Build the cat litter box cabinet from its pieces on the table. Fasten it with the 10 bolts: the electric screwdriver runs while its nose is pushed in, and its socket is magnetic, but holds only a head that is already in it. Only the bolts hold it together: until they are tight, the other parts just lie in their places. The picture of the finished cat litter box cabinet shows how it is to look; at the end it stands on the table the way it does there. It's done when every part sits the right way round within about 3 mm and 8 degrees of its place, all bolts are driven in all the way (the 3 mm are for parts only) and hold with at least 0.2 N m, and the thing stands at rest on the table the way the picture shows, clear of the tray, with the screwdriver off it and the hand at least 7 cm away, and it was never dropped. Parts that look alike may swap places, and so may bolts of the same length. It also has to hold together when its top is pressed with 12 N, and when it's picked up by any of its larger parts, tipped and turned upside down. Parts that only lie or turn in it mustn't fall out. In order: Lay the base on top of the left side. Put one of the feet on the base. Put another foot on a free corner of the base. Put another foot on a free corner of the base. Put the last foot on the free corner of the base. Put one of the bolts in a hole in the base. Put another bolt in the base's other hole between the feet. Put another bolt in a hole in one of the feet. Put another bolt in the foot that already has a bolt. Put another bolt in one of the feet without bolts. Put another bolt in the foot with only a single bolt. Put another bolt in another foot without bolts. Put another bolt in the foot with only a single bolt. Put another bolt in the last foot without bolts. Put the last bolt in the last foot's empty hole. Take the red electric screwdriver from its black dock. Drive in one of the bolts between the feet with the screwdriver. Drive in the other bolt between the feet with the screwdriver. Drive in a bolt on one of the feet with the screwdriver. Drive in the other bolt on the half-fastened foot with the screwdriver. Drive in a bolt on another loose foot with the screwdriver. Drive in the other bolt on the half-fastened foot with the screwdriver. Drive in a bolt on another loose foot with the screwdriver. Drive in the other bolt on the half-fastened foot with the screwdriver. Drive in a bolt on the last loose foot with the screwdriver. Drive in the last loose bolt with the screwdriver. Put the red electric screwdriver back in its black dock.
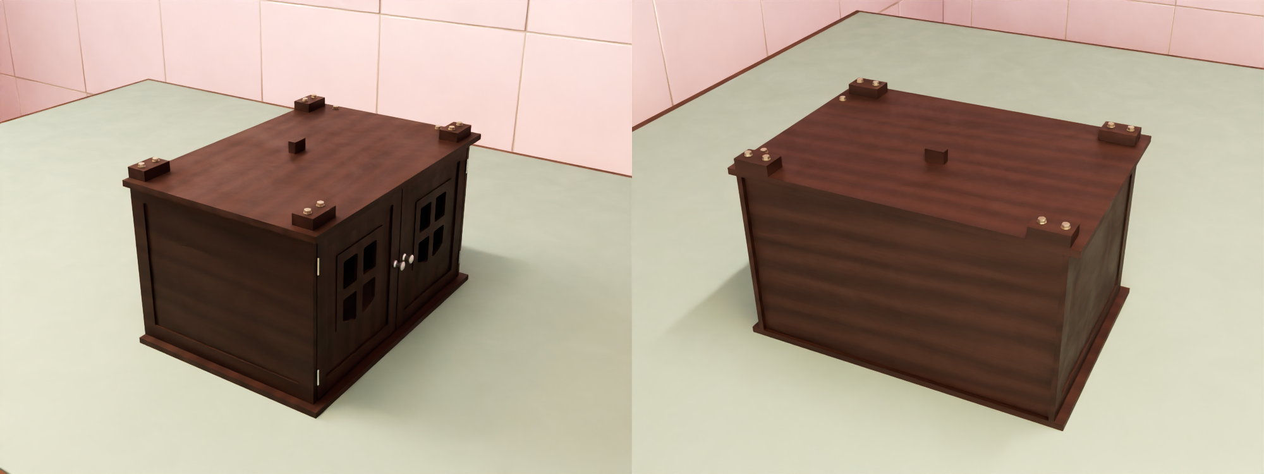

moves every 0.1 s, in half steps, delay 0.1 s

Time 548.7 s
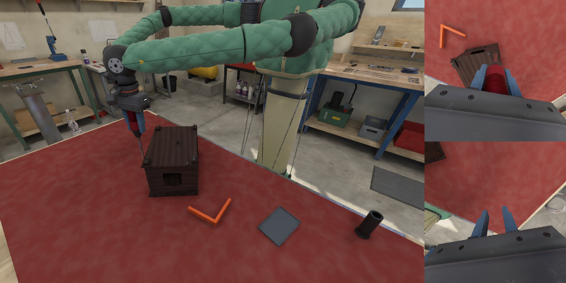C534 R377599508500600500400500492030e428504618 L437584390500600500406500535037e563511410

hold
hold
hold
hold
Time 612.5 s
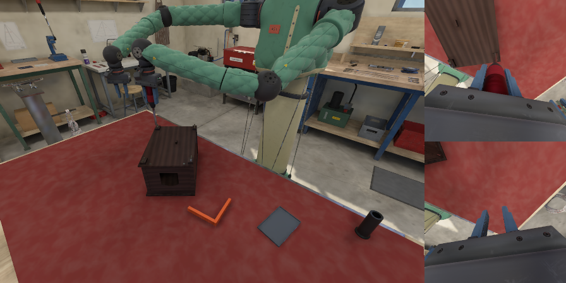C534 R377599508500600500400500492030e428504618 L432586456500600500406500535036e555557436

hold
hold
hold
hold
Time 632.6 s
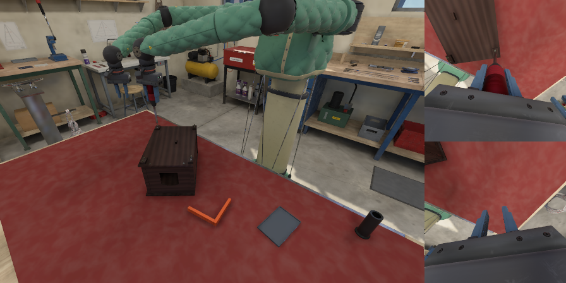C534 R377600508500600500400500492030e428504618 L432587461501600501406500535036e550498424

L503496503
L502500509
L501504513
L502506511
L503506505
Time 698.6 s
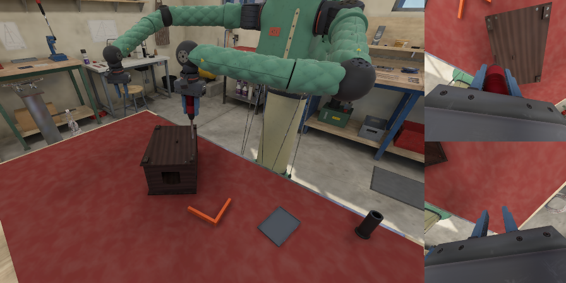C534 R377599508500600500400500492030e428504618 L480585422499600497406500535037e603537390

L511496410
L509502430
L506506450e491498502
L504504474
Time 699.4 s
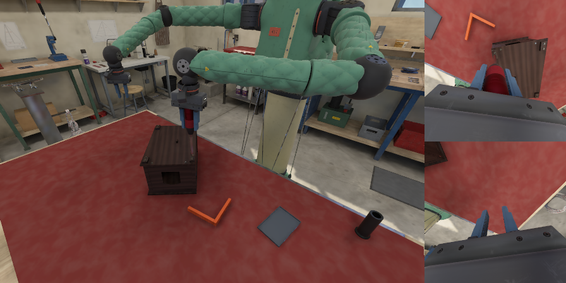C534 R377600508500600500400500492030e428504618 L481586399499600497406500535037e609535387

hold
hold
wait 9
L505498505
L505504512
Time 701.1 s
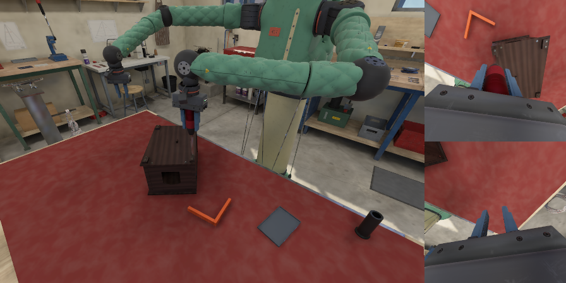C534 R377599508500600500400500492030e428504618 L481588401499600497406500535037e609536388

L504500499
L506498499
L502498500
L497496503
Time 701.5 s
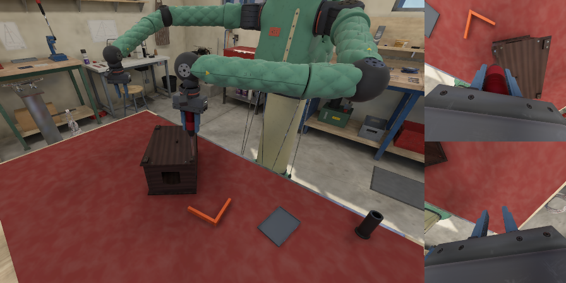C534 R377600508500600500400500492030e428504618 L482590401499600497406500535037e609537388

hold
L500494500
hold
L504496499
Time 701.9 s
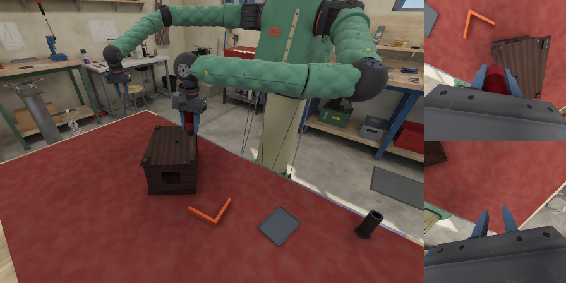C534 R377600508500600500400500492030e428504618 L481590401499600497406500535037e608537388

L508496500
hold
L505494503
hold
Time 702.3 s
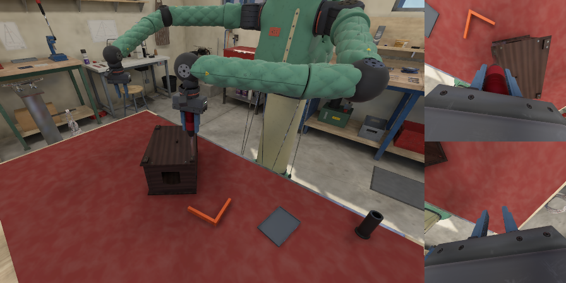C534 R377599508500600500400500492030e428504618 L481590401499600497406500535037e609537388

L503496505
L501496502
L500496502
L498496500
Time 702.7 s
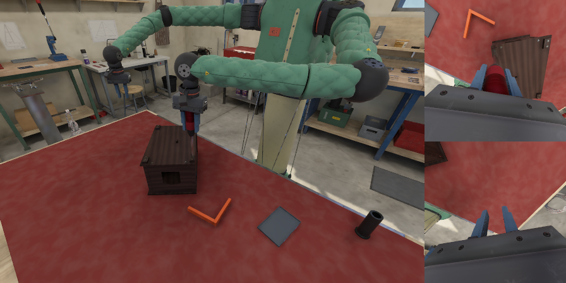C534 R377599508500600500400500492030e428504618 L481590402499600497406500535037e608537388

hold
L504496499
L506496499
hold
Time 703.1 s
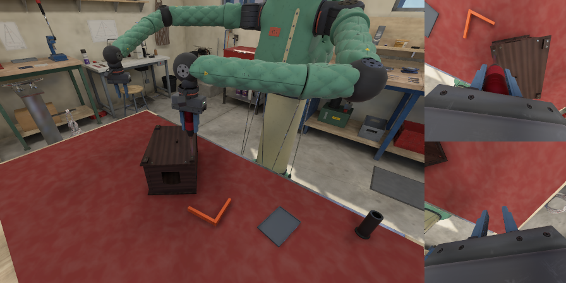C534 R377600508500600500400500492030e428504618 L481590401499600497406500535037e608537388

L504496501
hold
hold
L502498500
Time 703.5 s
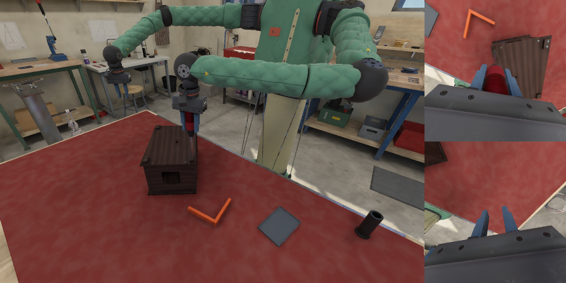C534 R377599508500600500400500492030e428504618 L481590401499600497406500535037e608537388

L502502500
hold
L504504501
hold
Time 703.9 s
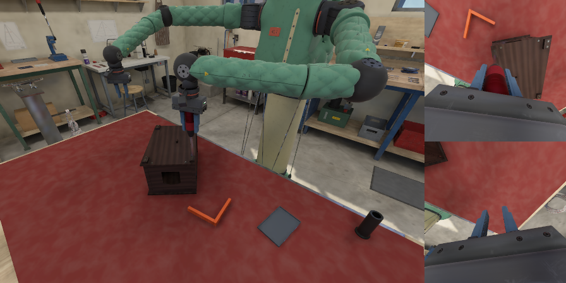C534 R377599508500600500400500492030e428504618 L481590401499600497406501535037e608538388

L502504499
L502504499
hold
L504504501
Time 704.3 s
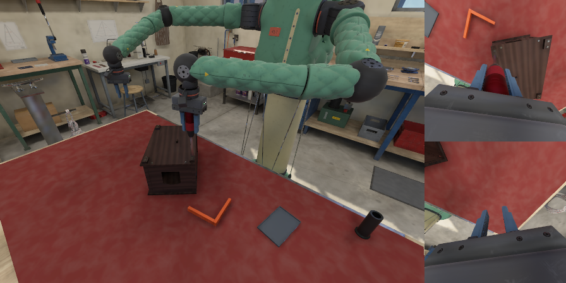C534 R377599508500600500400500492030e428504617 L481591401499600497406500535037e608538388

hold
hold
L502504500
hold
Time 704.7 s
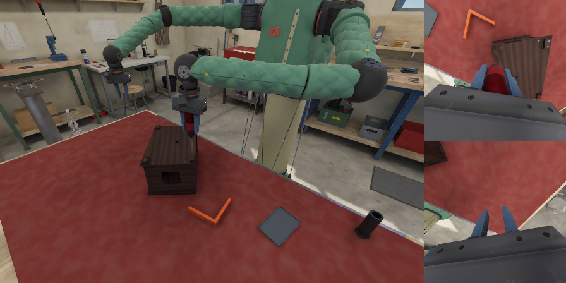C534 R377600508500600500400500492030e428504617 L481591401499600497406500535037e608538388

hold
L504504499
hold
hold
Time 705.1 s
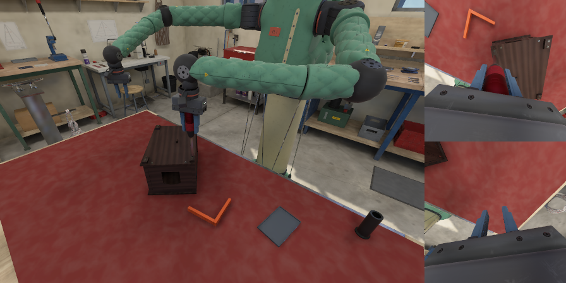C534 R377600508500600500400500492030e428504617 L481591401500600497406501535037e608538388

L502504500
hold
hold
hold
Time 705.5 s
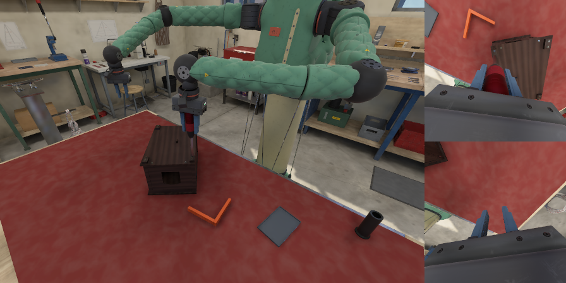C534 R377599508500600500400500492030e428504617 L481591401500600497406501535037e608538388

hold
hold
L504504499
hold
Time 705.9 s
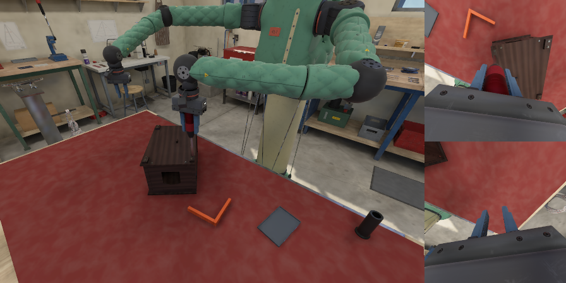C534 R377599508500600500400500492030e428504617 L481591401500600497406501535037e608538388

hold
L502504500
hold
hold
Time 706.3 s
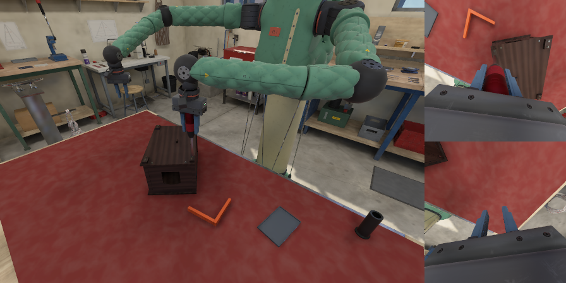C534 R377599508500600500400500492030e428504617 L481591401499600497406500535037e608538388

L504504501
hold
hold
L502504499
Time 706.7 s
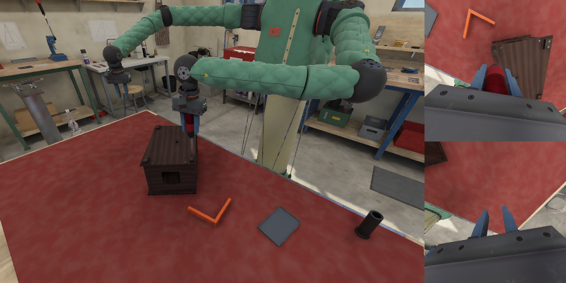C534 R377599508500600500400500492030e428504617 L481591401499600497406501535037e608538388

hold
hold
L504506501
hold
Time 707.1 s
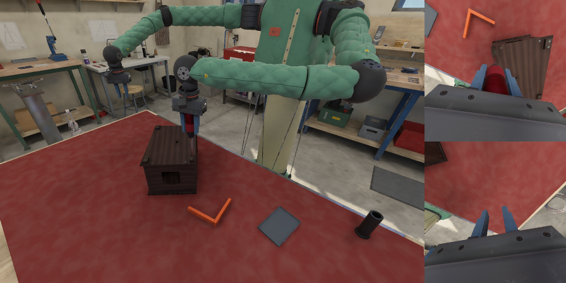C534 R377599508500600500400500492030e428504617 L481592401500600497406501535037e608538388

hold
hold
hold
hold
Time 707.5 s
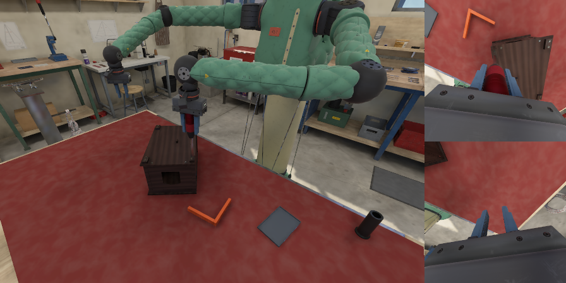C534 R377599508500600500400500492030e428504617 L481592401499600497406500535037e608539388

hold
hold
hold
hold
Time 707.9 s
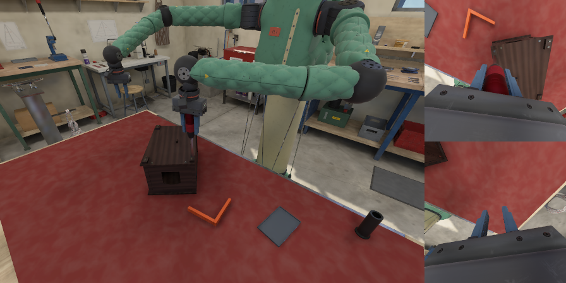C534 R377599508500600500400500492030e428504617 L481592401499600497406500535037e608539388

L502506499
hold
L502504500
hold
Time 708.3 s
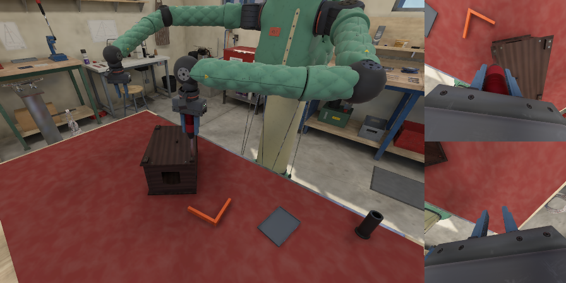C534 R377599508500600500400500492030e428504617 L481592401499600497406500535037e608539388

hold
L504504499
hold
hold
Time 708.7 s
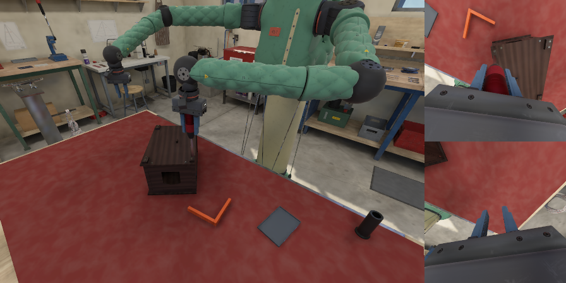C534 R377599508500600500400500492030e428504617 L481592401500600497406501535037e608539388

hold
L502504500
hold
hold
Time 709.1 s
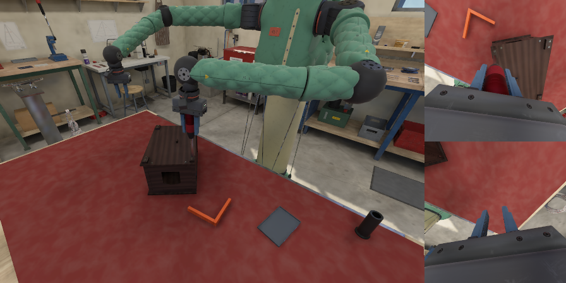C534 R377599508500600500400500492030e428504617 L481592401499600497406500535037e608539388

hold
L504504499
hold
hold
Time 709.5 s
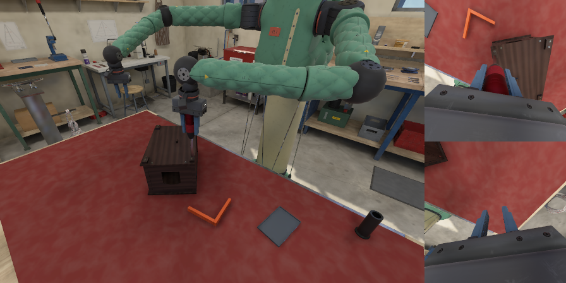C534 R377599508500600500400500492030e428504617 L481592401499600497406501535037e608539388

L502504500
hold
hold
hold
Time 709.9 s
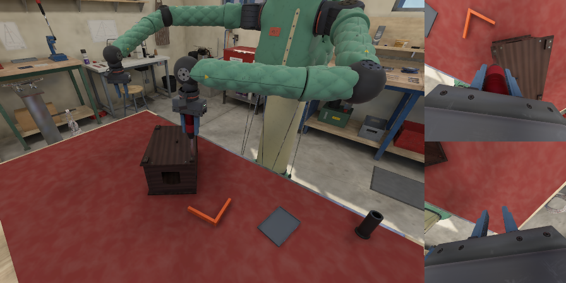C534 R377599508500600500400500492030e428504617 L481592401500600497406501535037e608539389

L504506499
hold
L502504499
hold
hold
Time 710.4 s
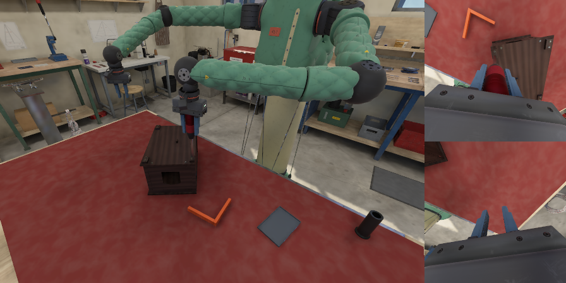C534 R377599508500600500400500492030e428504617 L481593401499600497406500535037e608539388

hold
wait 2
L504498501
L504494501
L504490501
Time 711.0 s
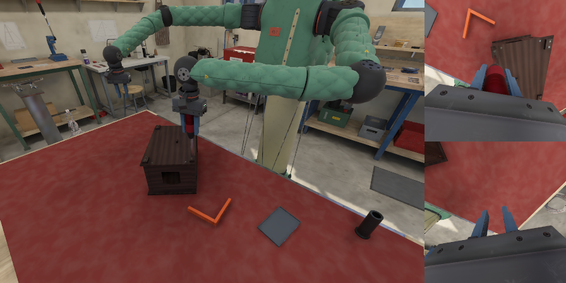C534 R377600508500600500400500492030e428504617 L481592401499600497406500535037e608539388

L504488501
L504482501
L504474501
hold
